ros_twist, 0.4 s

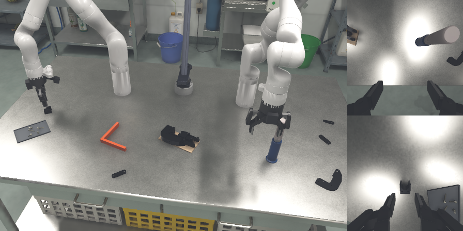R 292 -650 76, 1 1 -100, 88 48 1, 41. L 539 358 231, 0 0 -100, 0 100 0, 85. Camera 1390 157 978, -76 -12 -64, -15 99 0

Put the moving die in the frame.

right_twist: {linear: {x: -0.001, y: 0.003, z: -0.073}, angular: {x: 0.00, y: 0.00, z: 0.00}}
right_gripper: {position: 0.042}
left_twist: {linear: {x: 0.000, y: 0.000, z: 0.000}, angular: {x: 0.00, y: 0.00, z: 0.00}}
left_gripper: {position: 0.085}
